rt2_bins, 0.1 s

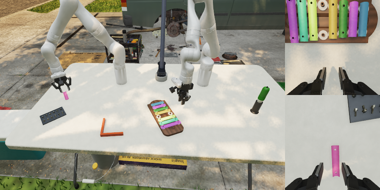R 270 -709 72, 0 0 -100, 54 -84 0, 43. L 367 127 82, 2 -4 -100, -91 -41 0, 30. Camera 1208 -29 790, -78 -9 -62, -9 100 -3

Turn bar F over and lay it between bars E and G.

0 127 125 127 129 127 130 126 128 128 128 128 128 128 166
